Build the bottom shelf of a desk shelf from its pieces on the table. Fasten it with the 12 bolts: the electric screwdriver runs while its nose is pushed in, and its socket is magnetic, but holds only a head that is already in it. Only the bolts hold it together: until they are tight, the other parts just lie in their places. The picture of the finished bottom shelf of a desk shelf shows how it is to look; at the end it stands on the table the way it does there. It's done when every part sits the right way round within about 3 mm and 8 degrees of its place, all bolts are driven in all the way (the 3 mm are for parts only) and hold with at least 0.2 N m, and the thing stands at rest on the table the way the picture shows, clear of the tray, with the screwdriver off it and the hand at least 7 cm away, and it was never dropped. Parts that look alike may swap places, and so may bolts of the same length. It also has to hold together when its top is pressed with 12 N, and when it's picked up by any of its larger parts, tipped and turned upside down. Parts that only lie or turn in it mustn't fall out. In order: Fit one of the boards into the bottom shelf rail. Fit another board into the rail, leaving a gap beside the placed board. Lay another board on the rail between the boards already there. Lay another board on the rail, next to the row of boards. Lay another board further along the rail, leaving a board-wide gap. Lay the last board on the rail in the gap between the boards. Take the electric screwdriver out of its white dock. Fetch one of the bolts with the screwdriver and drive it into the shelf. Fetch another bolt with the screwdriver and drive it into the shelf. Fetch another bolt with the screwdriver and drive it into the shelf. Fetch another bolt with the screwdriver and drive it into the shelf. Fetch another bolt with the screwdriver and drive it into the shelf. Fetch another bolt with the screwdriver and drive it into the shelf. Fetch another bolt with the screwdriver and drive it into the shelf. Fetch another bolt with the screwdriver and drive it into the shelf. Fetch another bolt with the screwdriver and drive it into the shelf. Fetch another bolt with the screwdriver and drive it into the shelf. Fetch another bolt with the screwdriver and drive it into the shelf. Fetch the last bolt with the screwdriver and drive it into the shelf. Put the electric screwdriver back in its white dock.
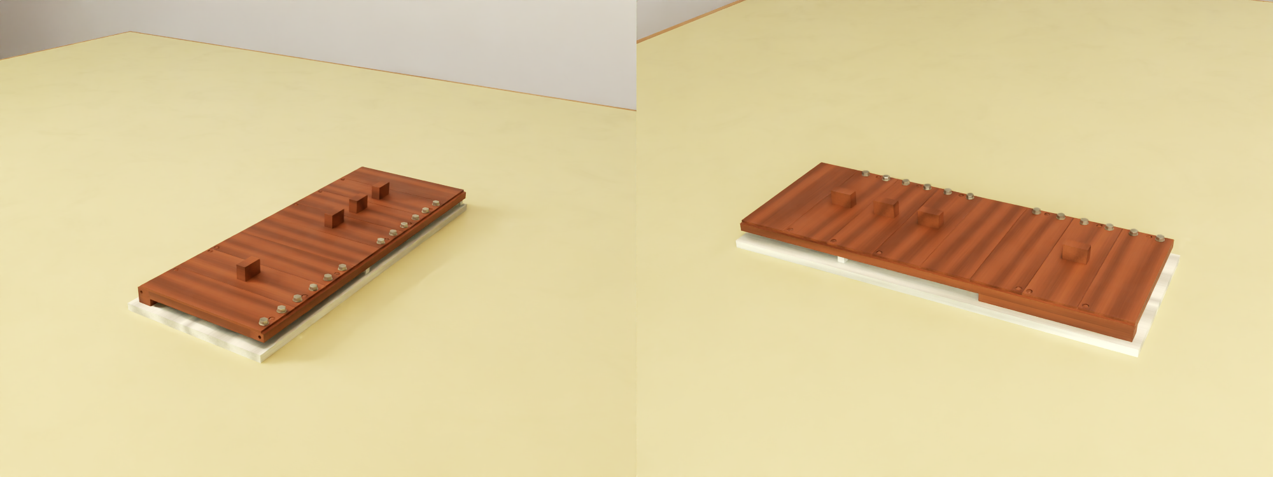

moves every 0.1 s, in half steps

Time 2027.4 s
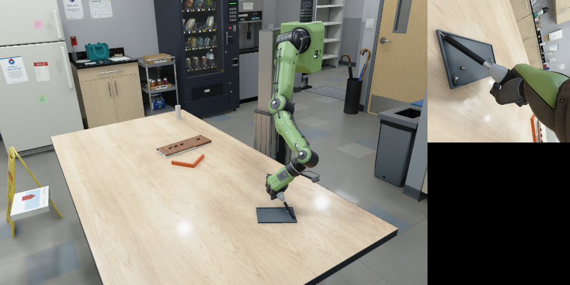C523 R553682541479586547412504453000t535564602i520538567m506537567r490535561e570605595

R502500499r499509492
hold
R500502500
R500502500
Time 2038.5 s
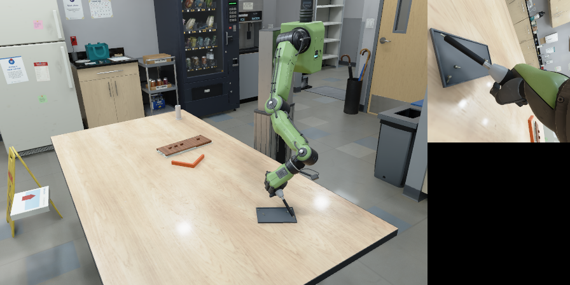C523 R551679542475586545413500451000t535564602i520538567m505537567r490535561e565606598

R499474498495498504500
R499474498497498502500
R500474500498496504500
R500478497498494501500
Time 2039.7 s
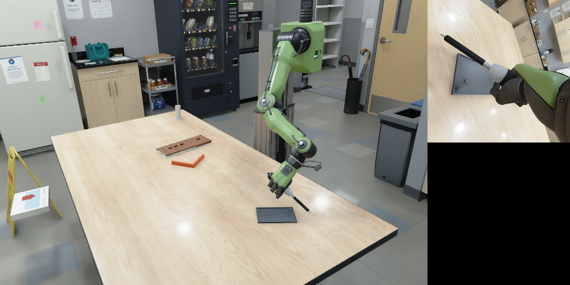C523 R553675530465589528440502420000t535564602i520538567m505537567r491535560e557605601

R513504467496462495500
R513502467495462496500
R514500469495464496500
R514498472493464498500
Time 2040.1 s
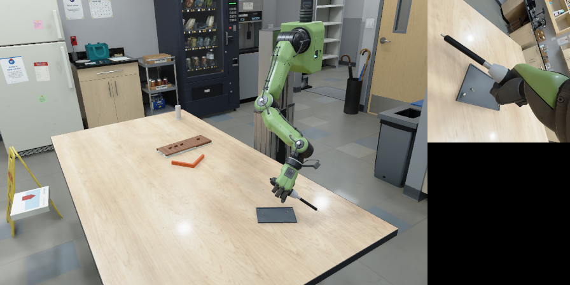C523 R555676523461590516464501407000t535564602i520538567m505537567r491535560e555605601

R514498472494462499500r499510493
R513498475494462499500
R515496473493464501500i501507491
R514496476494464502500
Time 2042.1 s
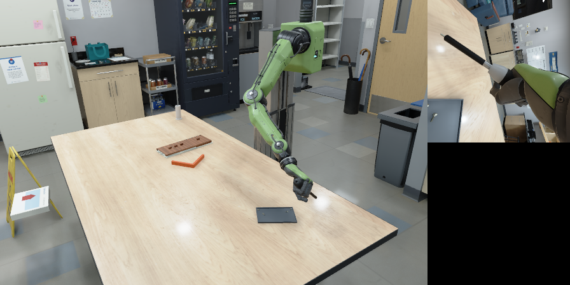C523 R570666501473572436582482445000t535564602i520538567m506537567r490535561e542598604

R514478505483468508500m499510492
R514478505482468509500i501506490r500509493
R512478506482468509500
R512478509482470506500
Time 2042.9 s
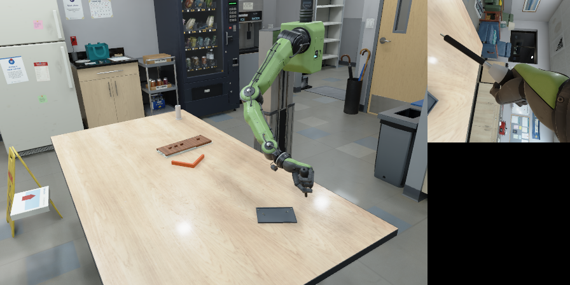C523 R576657502499551414598484489000t535564602i520538567m505537567r491535561e538595605

R511472514478472507500
R509470515476472506500
R508470517475472504500
R508470517475474504500
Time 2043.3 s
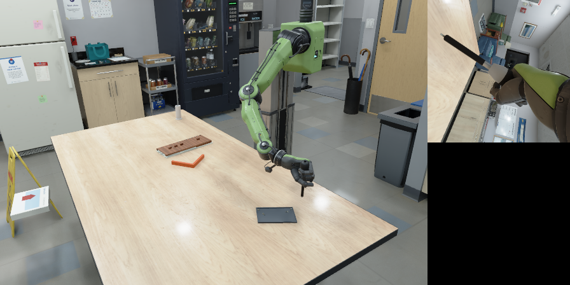C523 R579650505517533407598490515000t535564602i520538567m505537567r491535561e537594604

R506470518474476505500
R508468519474476505500
R506468521472476504500
R505468519474478502500r499509492
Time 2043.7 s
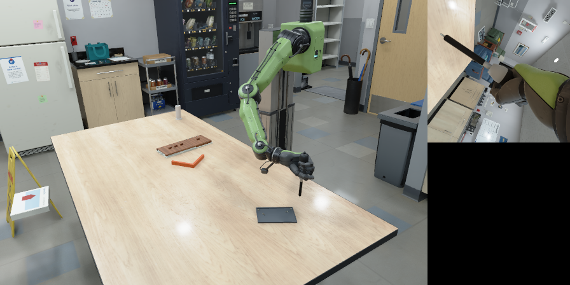C523 R581643509533515407594498534000t535564602i520538567m505537567r491535561e536592604

R504472518477482500500i501507491
R503478513484488499500m500510493
R501488507493494501500
hold
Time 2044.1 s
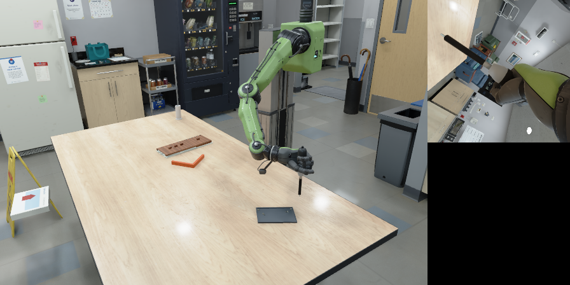C523 R582638511542504409591503542000t535564602i520538567m505537567r490535560e536592604

R501498502
hold
Rr499510493
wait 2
R498500501 B500500497
R492500499 B500500492
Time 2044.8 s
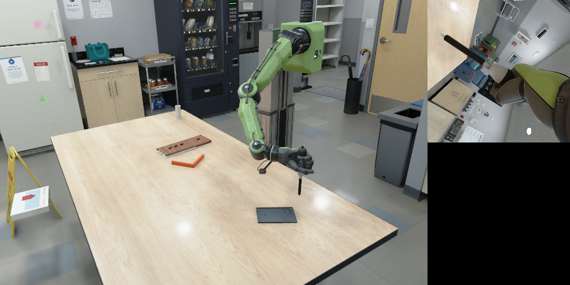C523 R582638511542504409591503542000t535564602i520538567m505537567r490535560e535592604

R479502499501502502500m501509492 B500500483
R466504499 B500500475
R456506502502504499500 B500500468
R454506503502504499500 B500500461
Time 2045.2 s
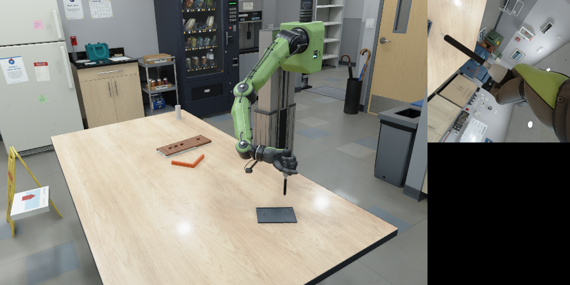C523 R564639513535504406594503535000t535564602i520538567m506537567r490535560e530592608

R457506503500504500500m500510492 B500500455
R458504505500504500500 B500500448
R461504508500504500500 B500500442
R462504509500504500500m499510492 B500500436
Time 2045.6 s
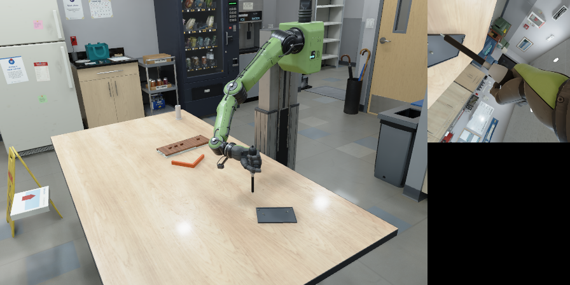C523 R529640523518504402598503518000t535564602i520538567m506537567r490535560e519592619

R464504513500506500500 B500500432
R468502515 B500500427
R471500515500504500500 B500500423
R475500514500504500500 B500500420
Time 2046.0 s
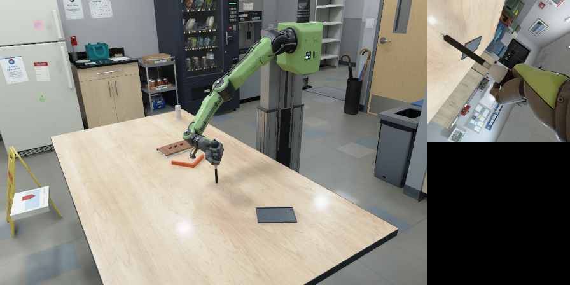C523 R488641547494503400600503494000t535564602i520538567m505537567r490535560e507593638

R481500515500504500500 B500500417
R485500514500504500500i500507491 B500500415
R488500514 B500500413
R493500511 B500500413
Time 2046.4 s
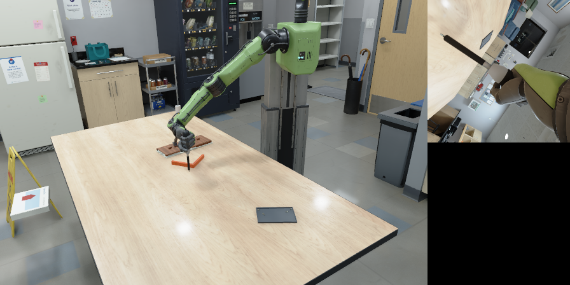C523 R454641583468503405595502468000t535564602i520538567m505537567r490535560e497593663

R495500506502502499500 B500500412
B500500413
R502498499 B500500415
R504498495 B500500416
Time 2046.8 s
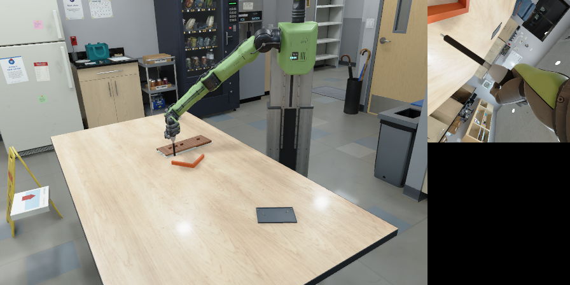C523 R430642626444503417583502444000t535564602i520538567m505537566r490535560e493593691

R505498491 B500500419
R506498488 B500500423
R506498482502498499500i501506491 B500500427
R507498477502496499500m501510493 B500500431
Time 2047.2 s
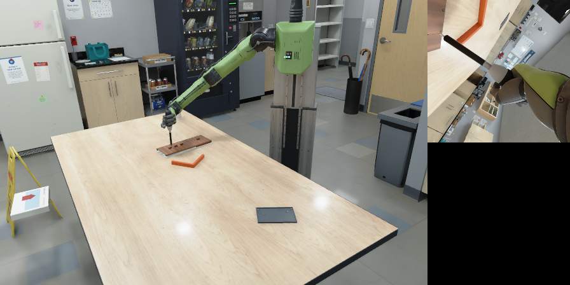C523 R421642665427503431569502427000t535564602i520538567m505537566r490535560e496593716

R506496475503496500500 B500500436
R506496472503496500500 B500500442
R507496467502496499500m500510493 B500500448
R506494462502496499500 B500500454
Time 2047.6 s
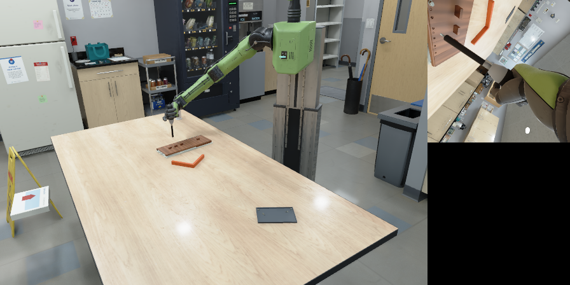C523 R419641689419504442558503419000t535564602i520538567m506537567r490535560e502592737

R505494461502496499500 B500500461
R505494458502494499500 B500500468
R507494457r500509493 B500500476
R507492457502496499500 B500500483
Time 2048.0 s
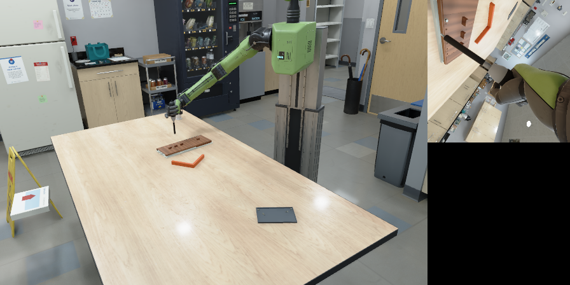C523 R420640700415504448552503415000t535564602i520538567m506537567r490535560e507592748

R508490455502496499500m499510493 B500500490
R508490455502496499500
R508490461502496499500
R506492472
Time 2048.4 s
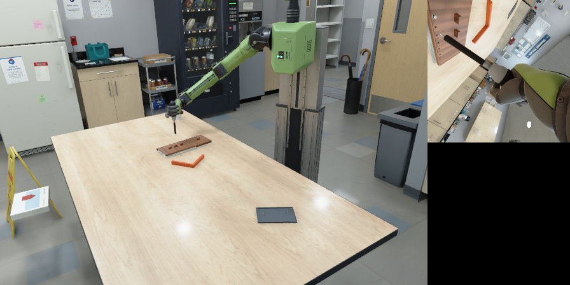C523 R422639695415505448552504415000t535564602i520538567m505537567r491535560e508591750

R505496484500498500500
hold
R502498496r499509493
hold
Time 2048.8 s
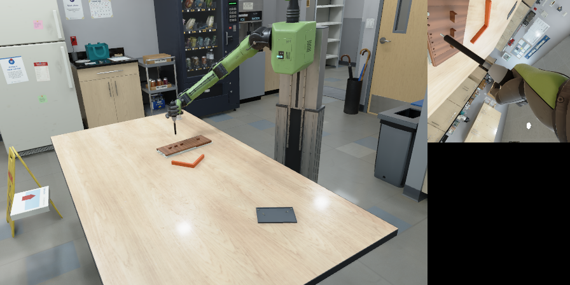C523 R423638693415504447553504415000t535564602i520538567m505537567r491535560e509591750

R500498500
hold
R500498503
R502498499
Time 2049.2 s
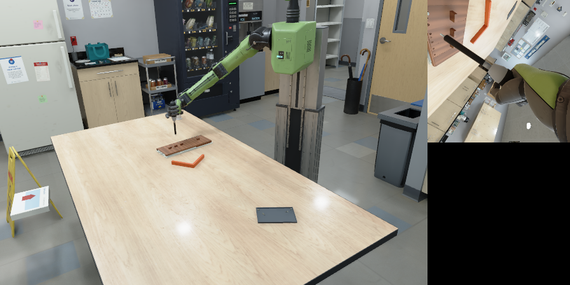C523 R423638693415504447553504415000t535564602i520538567m505537567r491535560e509591750

hold
Rm500510493
R500502500502502499500
R501512502502504499500
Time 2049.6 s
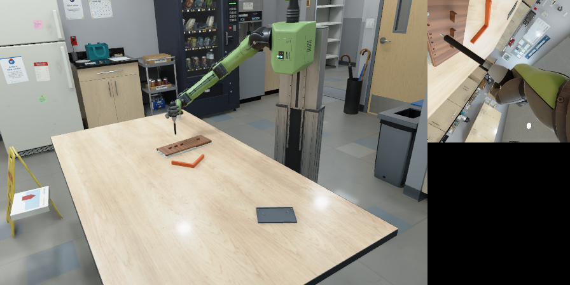C523 R423639693415504448552504415000t535564602i520538567m505537567r491535560e509591750

R501520502499508498500
R503522500499508498500
R502518499502506499500r499509493
R502510499502504499500
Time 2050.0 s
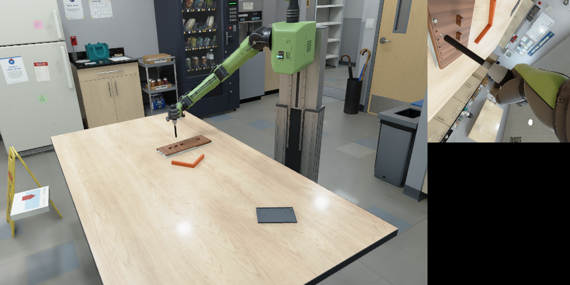C523 R423643693412504452548504412000t535564602i520538567m505537567r491535560e510595749

hold
hold
hold
R500498500
hold
Rm501510492
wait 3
Rm500510493
hold
Rm499510493
hold
hold
Rr499510494
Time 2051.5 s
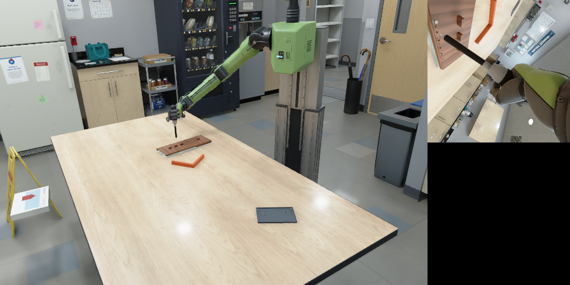C523 R423643693412504452548503412000t535564602i520538567m505537567r490535560e510595748

hold
hold
hold
hold
hold
hold
hold
Rr499509493
hold
Ri501507491
hold
hold
hold
hold
hold
hold
hold
Rm501510492
hold
hold
hold
hold
hold
Rm499510493
hold
hold
hold
Rr499509493
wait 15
Rm500510492
Rr500509493
hold
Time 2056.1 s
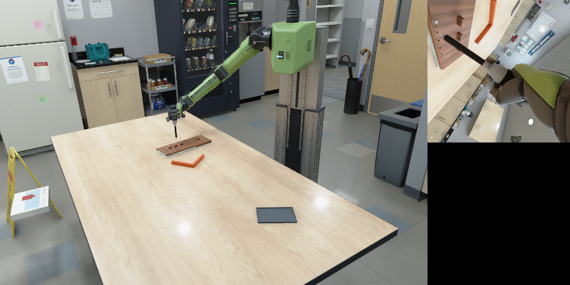C523 R423643693412504452548503412000t535564602i520538567m505537566r491535560e510595748

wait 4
Rm500510493
Rr499509493
hold
R499500496500502500500
R497506490500506500500
R495510486502508499500
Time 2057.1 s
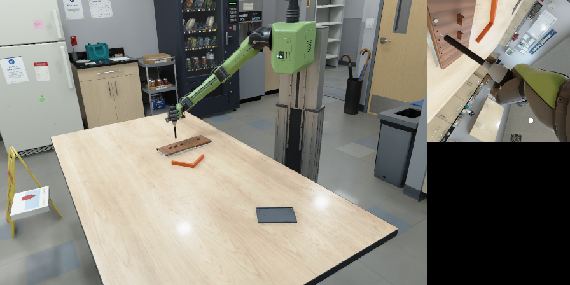C523 R422644692411504454546503411000t535564602i520538567m506537567r491535560e511596748

R495510484502508499500
R496510488502506499500
R498512494499506498500
R500508500
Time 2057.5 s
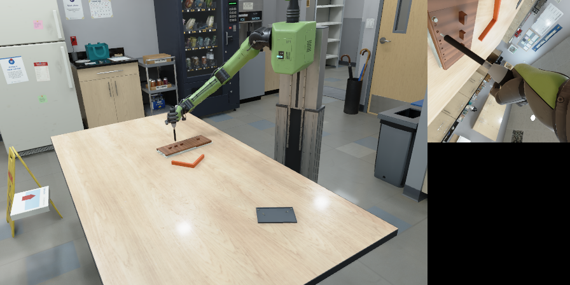C523 R421647690409504459541503409000t535564602i520538567m506537567r491535560e511598745

hold
R502500499502500499500
hold
R500498500
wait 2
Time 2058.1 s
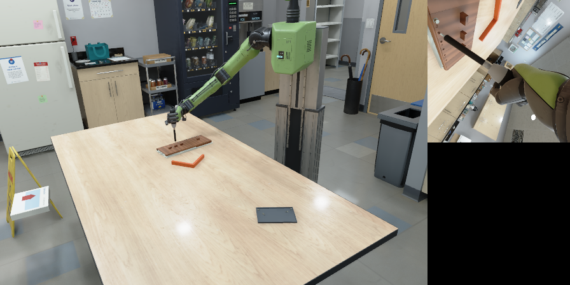C523 R421647690409504459541503409000t535564602i520538567m506537567r490535560e512599745

hold
Rr498509493
hold
hold
hold
hold
hold
Rr500510493
hold
hold
hold
hold
hold
hold
hold
hold
hold
hold
Ri500507491
hold
hold
hold
hold
hold
hold
hold
hold
Rr499509493
Ri501506491
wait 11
Rr499510494
hold
hold
hold
hold
hold
hold
Rr499509493
hold
hold
hold
hold
R501502502
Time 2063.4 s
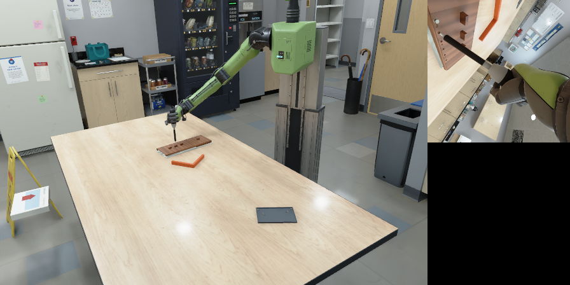C523 R421647690409504459541503409000t535564602i520538567m506537567r490535560e512599745

R501504502500502500500
hold
hold
R500500497
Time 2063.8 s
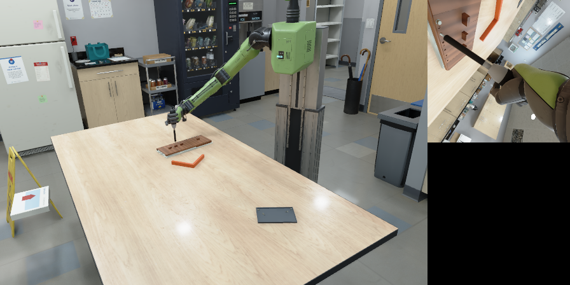C523 R421648690409504460541503409000t535564602i520538567m506537567r490535560e512599745

R502500499
R503500500502500499500
hold
R501498502
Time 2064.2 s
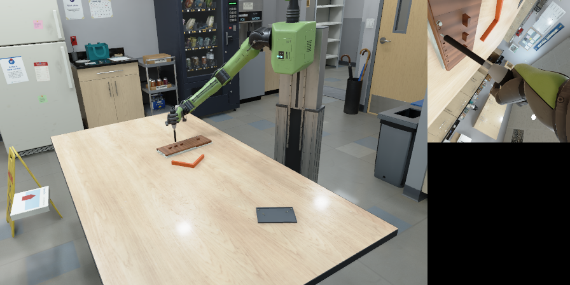C523 R421648690409504460540504409000t535564602i520538567m506537567r490535560e512599745

R500498503r499509493
R498498501
R499498498
R502500499
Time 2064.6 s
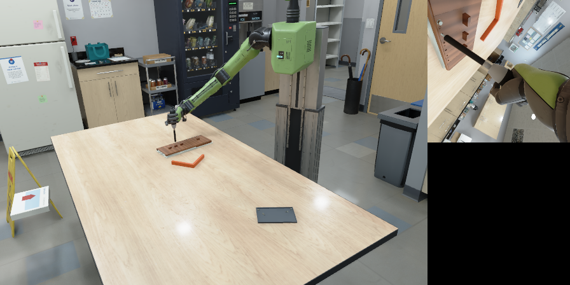C523 R421648690408504460540503408000t535564602i520538567m506537567r490535560e512599744

hold
R502502499i501507491
hold
hold
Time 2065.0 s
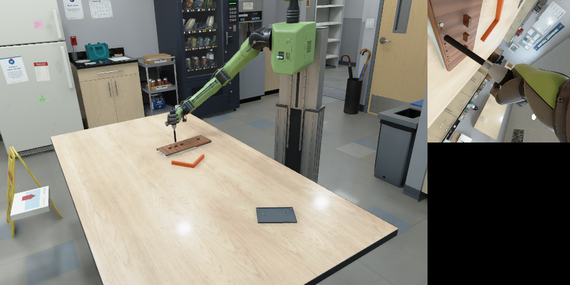C523 R421649690409504460540504409000t535564602i520538567m506537567r490535560e512600745

R500496500500502500500
R501498502
hold
hold
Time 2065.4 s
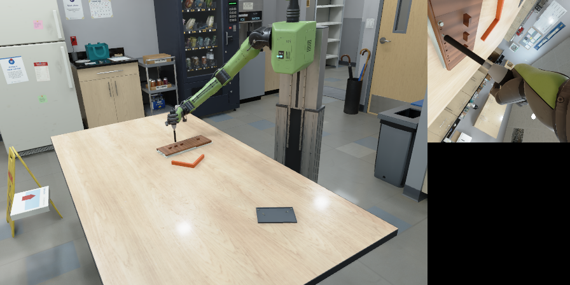C523 R421649691408504461539504408000t535564602i520538567m506537567r490535560e512600744

hold
hold
hold
hold
Rm499510492
hold
hold
hold
hold
Rm500510493
hold
hold
hold
Rr500509493
hold
hold
hold
hold
Rm500510493
hold
hold
Rr499509493
hold
hold
hold
hold
hold
hold
Rm501510492
hold
hold
hold
hold
Rm499510493
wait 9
Rr498509493
hold
hold
hold
hold
Rr500510493
hold
hold
hold
hold
hold
hold
hold
hold
R500500500
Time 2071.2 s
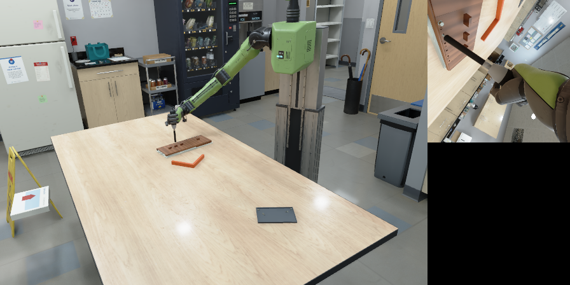C523 R421649691408504461539504408000t535564602i520538567m505537567r491535560e512600744

R500502500
R500502500
R500502500502500499500
R502502499
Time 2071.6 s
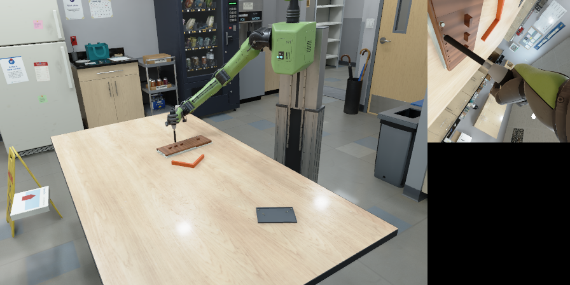C523 R421649690408504461539504408000t535564602i520538567m505537567r491535560e512600744

R503502498
Rm501510493
hold
R497500502500502500500
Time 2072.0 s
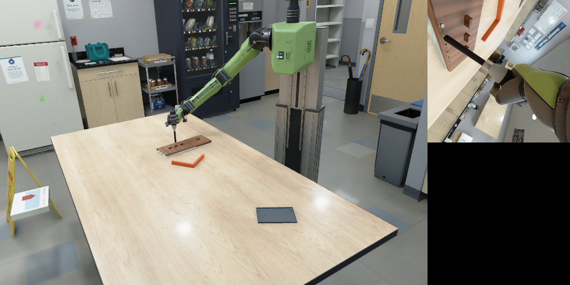C523 R421649690408505461539504408000t535564602i520538567m506537567r491535560e512600744

R494500505499504498500
R494500502
R498500501m499510492
R507500502501496502500
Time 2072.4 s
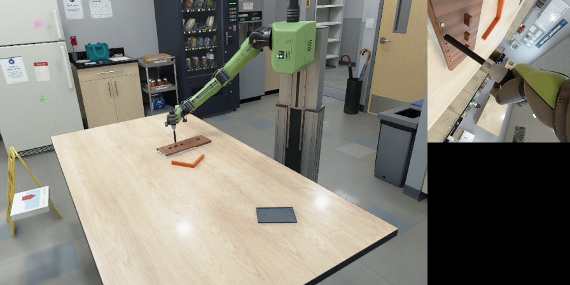C523 R420649691407505463538503407000t535564602i520538567m506537567r491535560e512600743

R511500504r498509493
Ri500506491
R503500500
R496502495500502500500
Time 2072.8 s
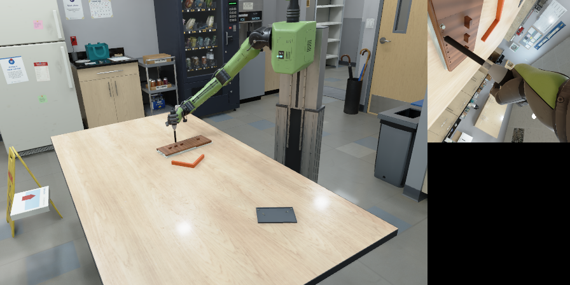C523 R421649691408505461539503408000t535564602i520538567m505537566r490535560e512600744

R494502492500504500500
R495502494m500510493r500510494
hold
R501500502
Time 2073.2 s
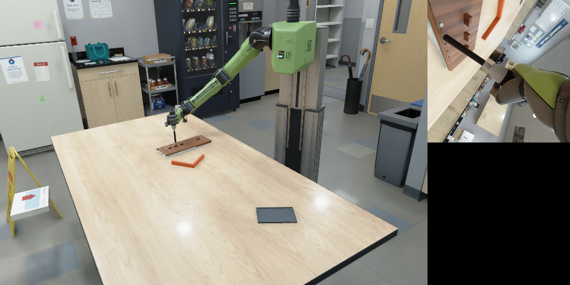C523 R420649690407505463537503407000t535564602i520538567m505537567r490535561e512600743

R502500506500498500500
Rr499509493
hold
Ri501506491
